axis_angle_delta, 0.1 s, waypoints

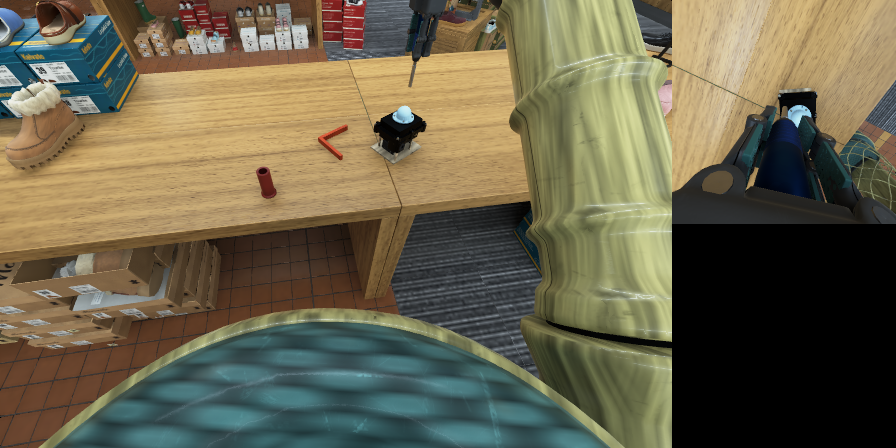R 1020 -185 308, 0 2 -100, -93 -36 -1, 31. Base. Camera 124 4 656, 59 3 -81, 6 -100 0

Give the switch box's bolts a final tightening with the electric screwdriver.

position: 2.5 -0.6 -7.2; rotation: 0.00 -0.02 1.00 14.7; gripper: 0.0
base: 0.0 0.0 0.0
